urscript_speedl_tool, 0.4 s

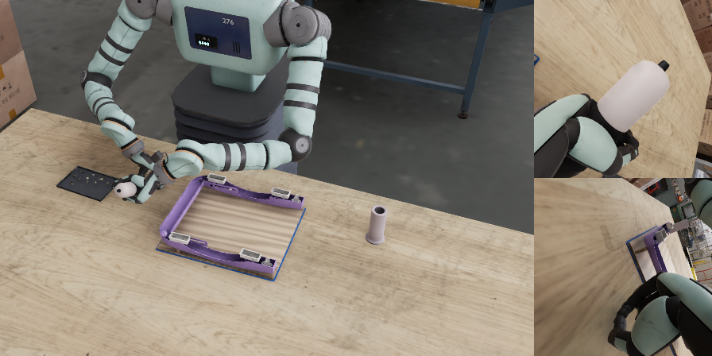R -309 1127 1287, -9 95 -29, 97 2 -23, 0, tips 15 34 90, 16 44 92, 5 38 52. L -368 1004 1158, -97 2 25, 12 -83 54, 0, tips 13 -32 102, 17 -36 103, 3 -36 101. Base. Camera 1132, 0 64 77, 100 -1 0

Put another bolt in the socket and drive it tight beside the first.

speedl(in_tool([0.006, 0.002, 0.015, 0.00, 0.00, 0.01]), a=5) # right
rq_move(255) # right
set_thumb([0.000, 0.000, 0.000]) # right
set_index([0.000, 0.000, 0.000]) # right
set_middle([0.000, 0.000, 0.000]) # right
speedl(in_tool([-0.022, -0.112, 0.061, 0.05, 0.01, -0.36]), a=5) # left
rq_move(255) # left
set_thumb([0.003, 0.001, 0.000]) # left
set_index([0.000, 0.000, 0.000]) # left
set_middle([0.000, 0.000, 0.000]) # left
set_base([0.000, 0.000, 0.000])
